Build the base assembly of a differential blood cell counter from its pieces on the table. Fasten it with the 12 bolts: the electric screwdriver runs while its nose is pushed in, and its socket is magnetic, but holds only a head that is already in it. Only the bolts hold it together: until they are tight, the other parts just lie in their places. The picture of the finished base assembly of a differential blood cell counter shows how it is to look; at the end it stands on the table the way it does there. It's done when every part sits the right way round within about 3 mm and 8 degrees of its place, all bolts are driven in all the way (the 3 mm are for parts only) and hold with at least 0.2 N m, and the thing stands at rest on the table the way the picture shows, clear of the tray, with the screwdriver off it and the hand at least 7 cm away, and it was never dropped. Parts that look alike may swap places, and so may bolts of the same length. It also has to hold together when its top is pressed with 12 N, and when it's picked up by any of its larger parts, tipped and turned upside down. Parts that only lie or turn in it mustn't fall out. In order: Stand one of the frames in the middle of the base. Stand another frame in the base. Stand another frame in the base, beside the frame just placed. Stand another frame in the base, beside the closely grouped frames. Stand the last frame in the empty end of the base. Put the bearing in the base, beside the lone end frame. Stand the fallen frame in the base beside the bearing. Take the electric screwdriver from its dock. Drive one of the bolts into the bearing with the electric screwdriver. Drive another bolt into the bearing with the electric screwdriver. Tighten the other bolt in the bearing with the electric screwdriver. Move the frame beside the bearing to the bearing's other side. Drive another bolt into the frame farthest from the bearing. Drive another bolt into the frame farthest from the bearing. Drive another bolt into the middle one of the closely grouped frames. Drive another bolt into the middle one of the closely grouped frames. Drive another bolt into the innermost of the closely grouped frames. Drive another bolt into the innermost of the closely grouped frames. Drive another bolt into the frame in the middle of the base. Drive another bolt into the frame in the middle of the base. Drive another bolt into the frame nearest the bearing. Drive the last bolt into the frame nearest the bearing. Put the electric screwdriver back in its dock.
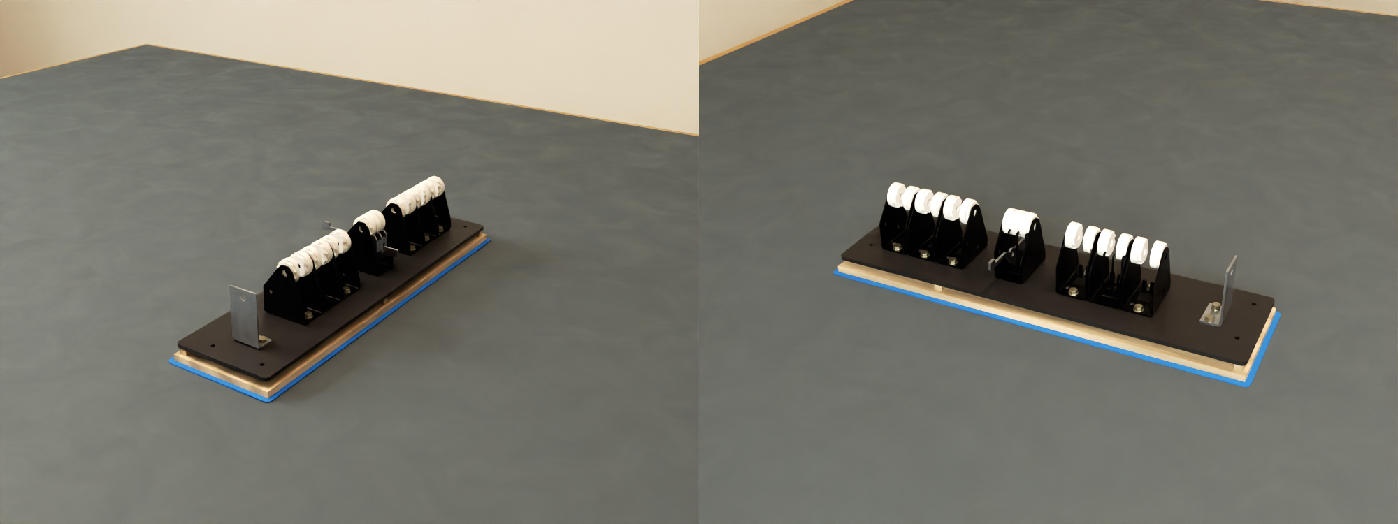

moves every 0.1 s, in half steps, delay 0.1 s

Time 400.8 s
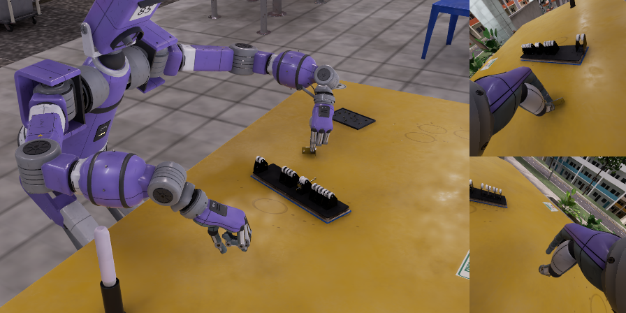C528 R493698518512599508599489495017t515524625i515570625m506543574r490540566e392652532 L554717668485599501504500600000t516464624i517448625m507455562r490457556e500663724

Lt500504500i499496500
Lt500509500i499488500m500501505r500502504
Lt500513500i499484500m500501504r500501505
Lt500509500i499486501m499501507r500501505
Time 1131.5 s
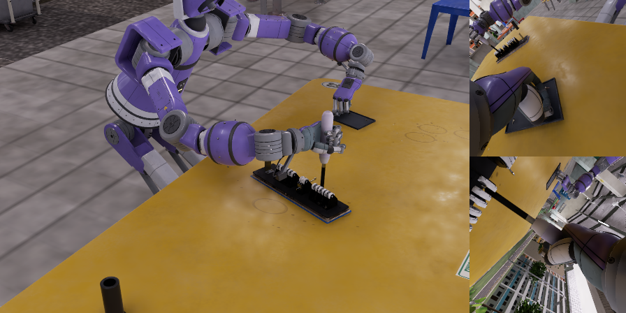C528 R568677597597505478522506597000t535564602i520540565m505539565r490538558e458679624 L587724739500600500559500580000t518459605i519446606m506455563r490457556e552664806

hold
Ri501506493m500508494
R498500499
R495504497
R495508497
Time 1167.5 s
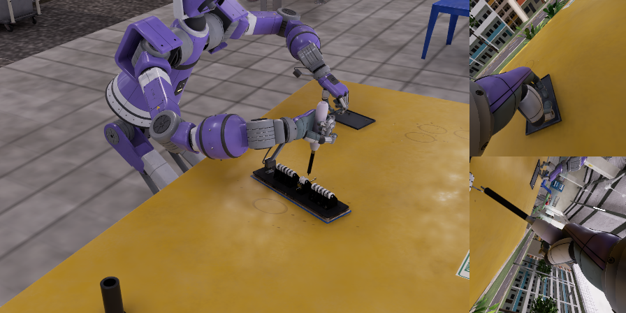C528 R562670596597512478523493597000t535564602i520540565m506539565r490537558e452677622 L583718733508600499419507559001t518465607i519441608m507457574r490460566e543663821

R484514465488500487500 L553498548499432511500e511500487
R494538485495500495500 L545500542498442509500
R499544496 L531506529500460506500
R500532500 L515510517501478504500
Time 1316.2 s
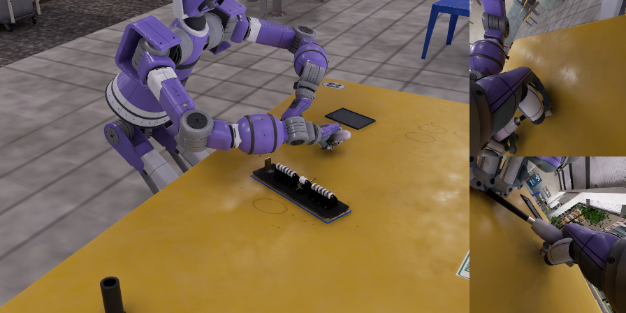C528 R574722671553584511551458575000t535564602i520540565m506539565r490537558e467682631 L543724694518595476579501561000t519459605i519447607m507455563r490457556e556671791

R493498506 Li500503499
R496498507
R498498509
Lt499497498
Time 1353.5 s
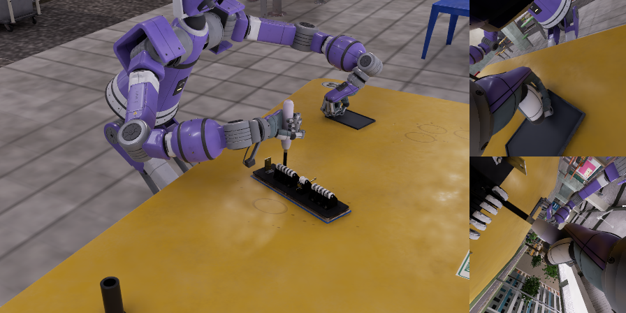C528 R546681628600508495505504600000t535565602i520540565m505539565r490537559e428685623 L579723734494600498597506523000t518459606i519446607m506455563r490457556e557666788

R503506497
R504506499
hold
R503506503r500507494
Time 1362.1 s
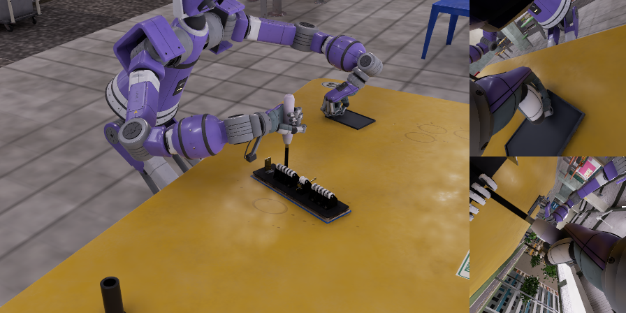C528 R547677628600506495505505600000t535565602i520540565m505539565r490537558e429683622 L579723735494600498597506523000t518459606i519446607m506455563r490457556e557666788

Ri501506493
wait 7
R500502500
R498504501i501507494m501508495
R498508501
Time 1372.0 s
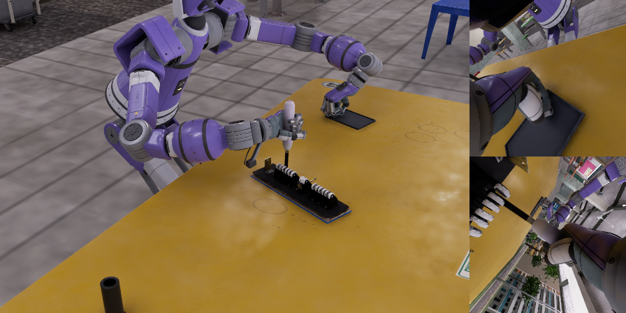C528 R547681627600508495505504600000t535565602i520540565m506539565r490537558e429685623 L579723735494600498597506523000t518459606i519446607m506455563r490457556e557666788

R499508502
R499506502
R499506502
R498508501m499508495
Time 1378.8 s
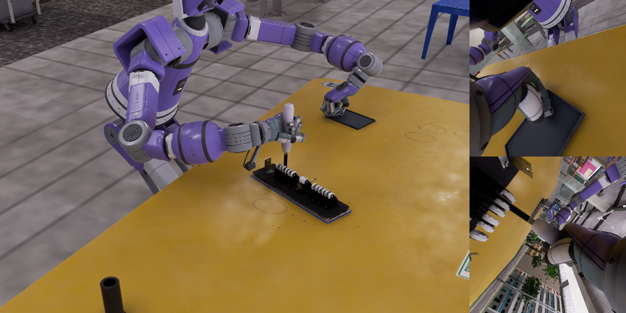C528 R546684627600508495504505600000t535565602i520540565m506539565r490537559e428686623 L579723735494600498597506523000t518459606i519446607m506455563r490457556e557666788

Ri501506493
hold
hold
hold
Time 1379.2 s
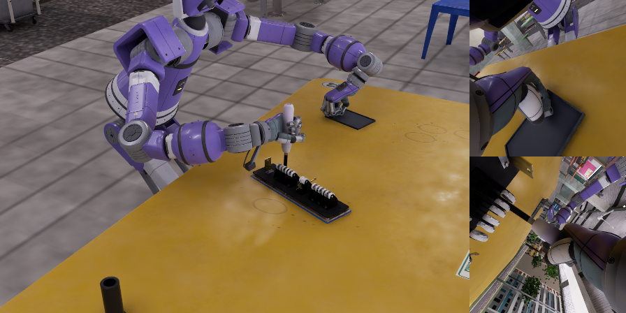C528 R546684627600508495504505600000t535565602i520540565m505539565r490537559e428686623 L579723735494600498597506523000t518459606i519446607m506455563r490457556e557666788

hold
hold
hold
hold
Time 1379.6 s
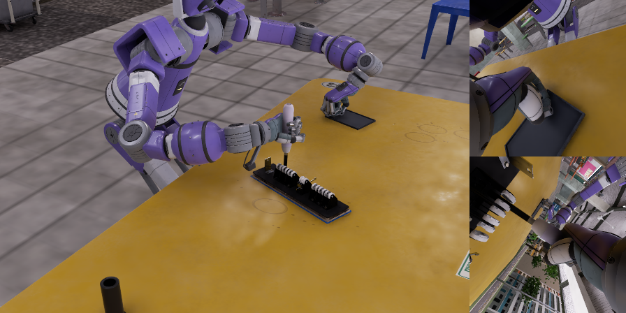C528 R546684627600508495504505600000t535565602i520540565m505539565r490537559e428686623 L579723735494600498597506523000t518459606i519446607m506455563r490457556e557666788

hold
hold
hold
Ri501506493
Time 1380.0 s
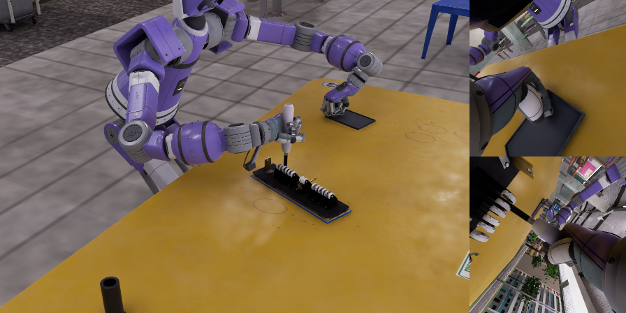C528 R546684627600508496504505600000t535565602i520540565m505539565r490537559e428686623 L579723735494600498597506523000t518459606i519446607m506455563r490457556e557666788

Rm500508494
hold
hold
hold
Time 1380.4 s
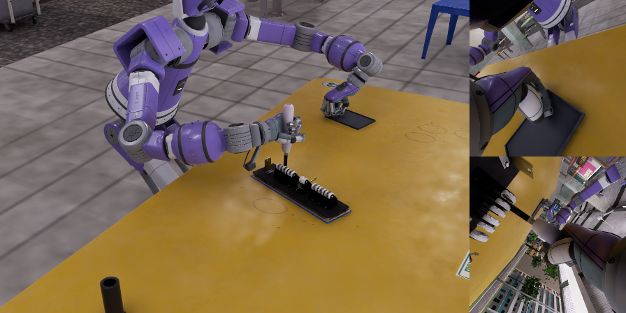C528 R546684627600508495504505600000t535565602i520540565m505539565r490537559e428686623 L579723735494600498597506523000t518459606i519446607m506455563r490457556e557666788

hold
hold
hold
hold
hold
hold
hold
hold
Rr499507495
hold
hold
hold
hold
hold
hold
hold
hold
Rr500507494
hold
hold
hold
hold
hold
hold
hold
hold
hold
hold
hold
hold
hold
hold
hold
Rr499507494
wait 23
Ri500507494
hold
hold
hold
hold
Rr500507495
Ri501506493
hold
hold
hold
hold
Rr500507494
hold
Rm501508495
Rr499507494
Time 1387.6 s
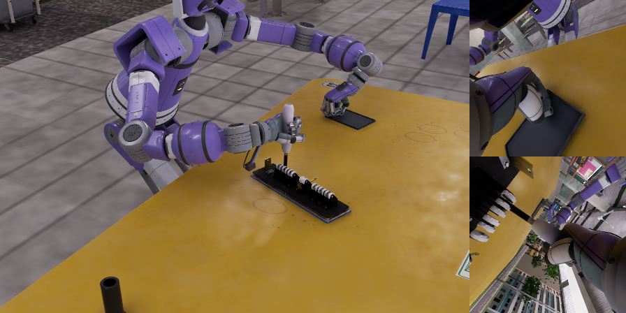C528 R546684627600508495504505600000t535565602i520540565m505539565r490537559e428686623 L579723735494600498597506523000t518459606i519446607m506455563r490457556e557666788

hold
hold
hold
hold
Ri501506493m500508495
hold
hold
hold
hold
hold
Rm499508494
hold
hold
hold
hold
hold
hold
Rm501508494
hold
hold
Rm500508495
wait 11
Ri500506493
hold
hold
hold
hold
hold
Ri501506493
hold
hold
hold
hold
hold
hold
hold
hold
Lt500496497
hold
hold
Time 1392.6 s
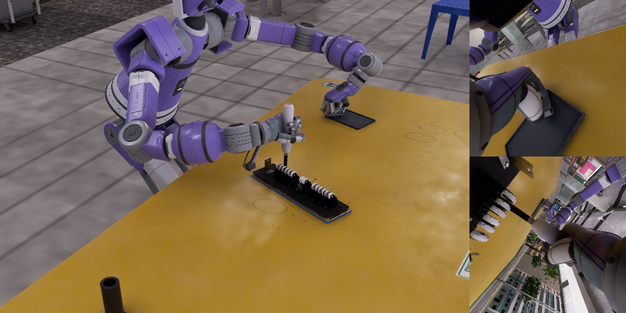C528 R546684627600508495504505600000t535565602i520540565m505539565r490537559e428686623 L579723735494600498597506523000t518459606i519446607m506455563r490457556e557666788

R502500501 L499496498
R502482501 L496482495501498498500
R505456505502500501500 L481476476502494491500
R510428512507502504500 L458480452504488484500
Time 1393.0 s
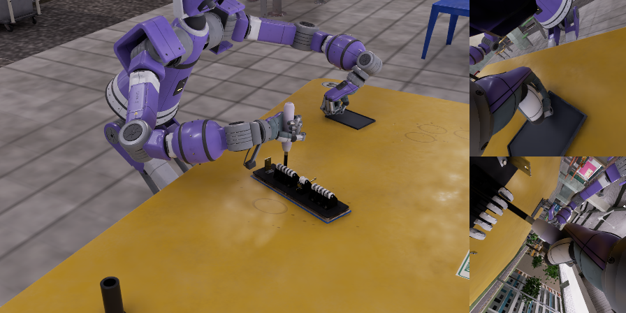C528 R547680628600509495504504600000t535565602i520540565m506539565r490537559e429684622 L578721733497600499597504525000t518459605i519446607m506455563r490457556e557665790

R524452527519504517500 L440492434501484481500
R541506543532506535500 L434498425499480480500e498498509
R552548554541508545500 L431500424493478483500
R555562555542510546500m500508494 L429500424487476485500
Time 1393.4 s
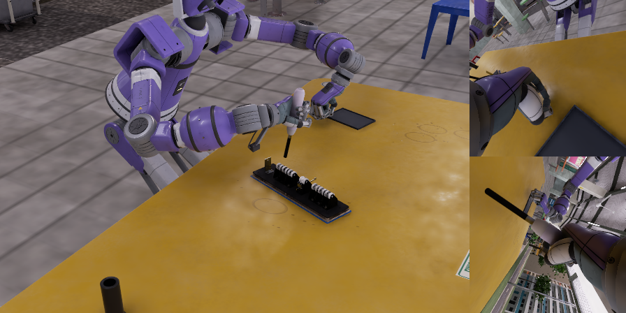C528 R554679635595530495510485598000t535565602i520540565m506539565r490537559e436679620 L565719718511599499592490538000t518459605i519446607m506455563r490457556e557665791

R553566556539510545500 L430500428482476488500
R553568558538510546500 L430500426477478492500t500496498e497512503
R555568557535510544500 L432500426472478495500
R554566553530512541500 L435498431469480500500
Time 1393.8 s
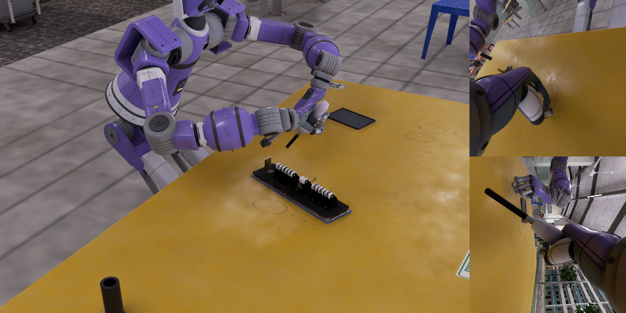C528 R567696648580561502526463589000t535565602i520540565m506539565r490537558e449679622 L550719701519597485583492555000t518459605i519446607m506455563r490457556e556668791

R557568557528514542500 L445504445474484503500
R557568557528514540500 L468514465482490503500
R555568555525514537500 L487518483
R545566552520514534500 L496510495496498501500
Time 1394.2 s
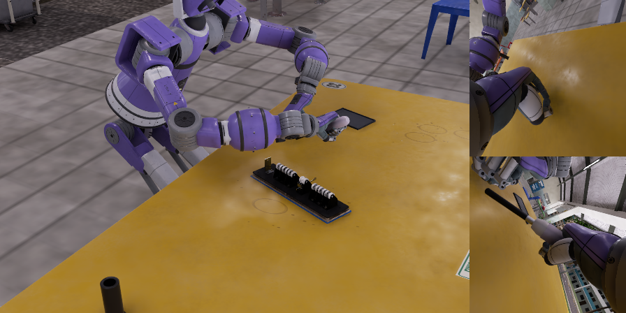C528 R576709659563577507543457579000t535565602i520540565m506539565r490537558e464679628 L544721694518596477579500561000t518459606i519446607m506455563r490457556e555672791

R525558547513512525500 L498502499
R501542533m500508495e510514514
R489526520
hold
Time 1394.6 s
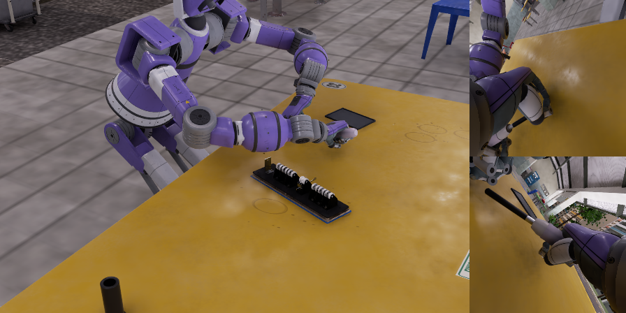C528 R578719666555583509552457574000t535565602i520540565m506539565r490537558e469681632 L543721694518595476579500561000t518459606i519446607m506455563r490457556e555672791

R498500501501500502500
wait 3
Rr499507495
hold
L500502500
L502506499
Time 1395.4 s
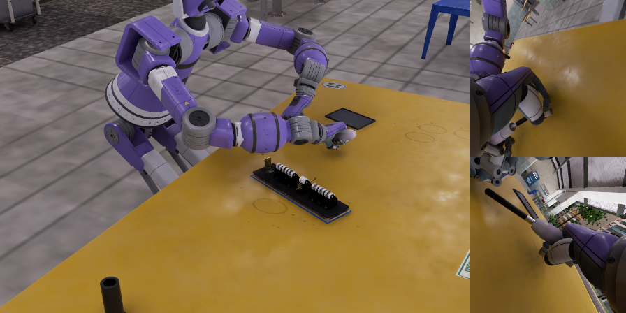C528 R578719666555583509552458574000t535565602i520540565m506539565r490537559e469681631 L544721694518595476579500561000t518459606i519446607m506455563r490457556e555672791

L501512498
L501514498
L500510500
L500506500
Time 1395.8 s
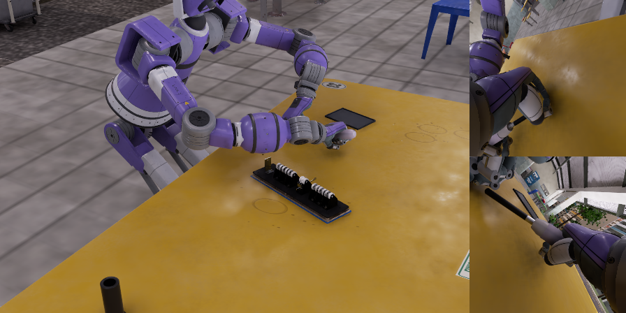C528 R578719666555583509552458574000t535565602i520540565m506539565r490537559e469681631 L544724693518595476579500561000t518459605i519446607m506455563r490457556e555673791

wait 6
Rm499508494
hold
hold
Rr500507495
hold
Rm500508495
hold
hold
hold
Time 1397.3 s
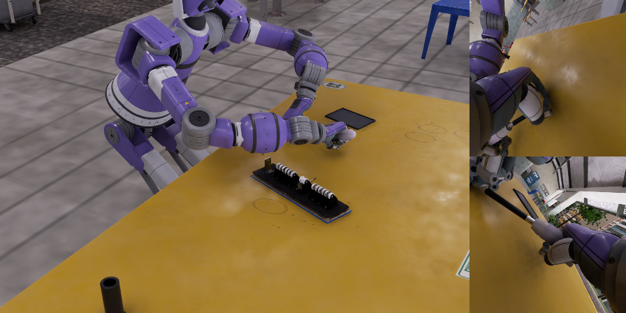C528 R578719666555583509552458574000t535565602i520540565m506539565r490537558e469681631 L544724693518595476579500561000t518459605i519446607m506455563r490457556e555674791

Rm501508494
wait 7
Rr499507494
Rm499508495
hold
hold
hold
hold
Rr499507495
hold
hold
hold
Rm501508494
hold
R497500497
R493502496
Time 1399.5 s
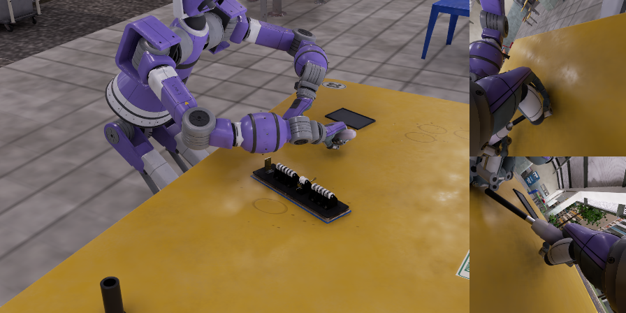C528 R578719666555583509552458574000t535565602i520540565m506539565r490537559e469681631 L544724693518595476579500561000t518459605i519446607m506455563r490457556e555674791

R490504501
R490504507
R492504508 L500502500
R492502508
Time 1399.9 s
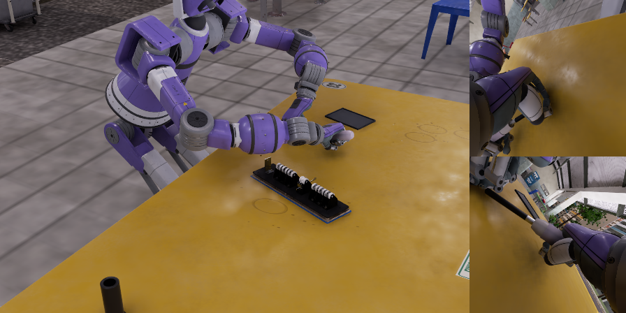C528 R576720667555583509552458574000t535565602i520540565m506539565r490537559e467681631 L544724693518595476579500561000t518459605i519446607m506455563r490457556e555674791

hold
R499500502m499508495
hold
R501502502
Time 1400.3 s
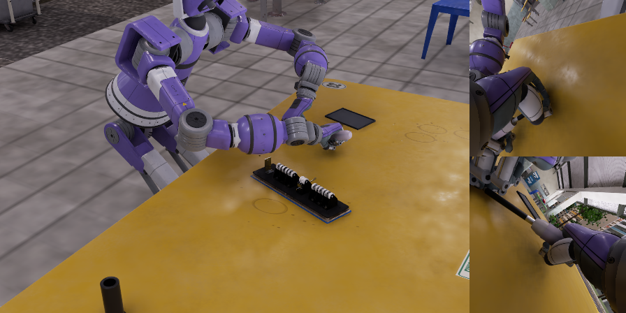C528 R575721668555583509552458574000t535565602i520540565m505539565r490537559e467681630 L544724693518595476579500561000t518459605i519446607m506455563r490457556e555673791

R500502500r500507494
R498502499
hold
R496500499
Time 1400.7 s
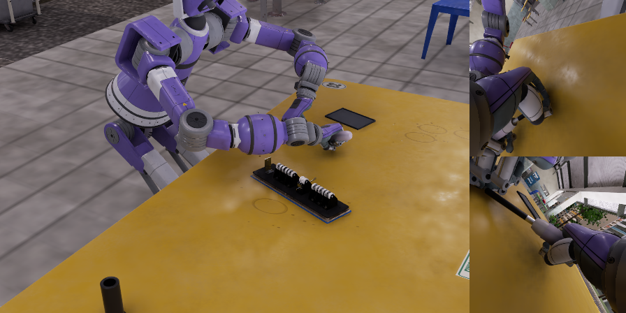C528 R575721668554583510552457574000t535565602i520540565m505539565r490537559e467682631 L544724693518595476579500561000t518459605i519446607m506455563r490457556e555673791

R496498499
R496498501m501508494
R497496503
R499496504
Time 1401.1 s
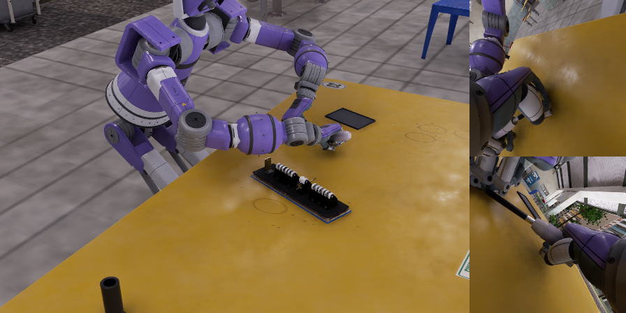C528 R575721668554583509552458574000t535565602i520540565m506539565r490537558e466681630 L544724693518595476579500561000t518459606i519446607m506455563r490457556e555673791

R502498506i500507494
R502500508
R502502506
R501504504r499507495
